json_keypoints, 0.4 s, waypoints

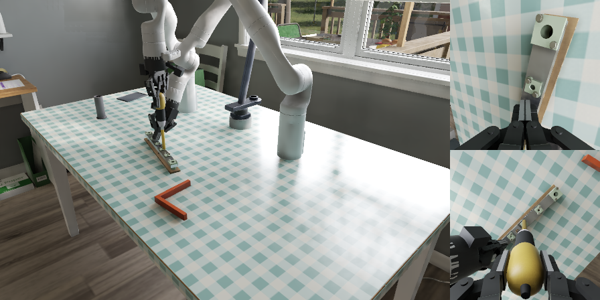R 419 38 984, 1 1 -100, 85 53 1, 36. L 396 -48 815, 50 0 -87, -87 0 -50, 0. Camera 981 1032 1339, -59 -68 -44, -76 65 -1
{"right": {"points": [418.6, 36.6, 1103.9, 395.6, 22.8, 983.6, 443.3, 52.7, 984.3]}, "left": {"points": [335.6, -47.8, 919.1, 387.0, -48.0, 810.2, 404.3, -48.0, 820.2]}}

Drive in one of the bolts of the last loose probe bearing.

{"right": {"points": [427.5, 53.8, 1116.6, 408.3, 42.8, 996.3, 447.7, 67.5, 996.8]}, "left": {"points": [337.0, -47.8, 909.2, 388.3, -47.9, 800.2, 405.6, -47.9, 810.2]}}
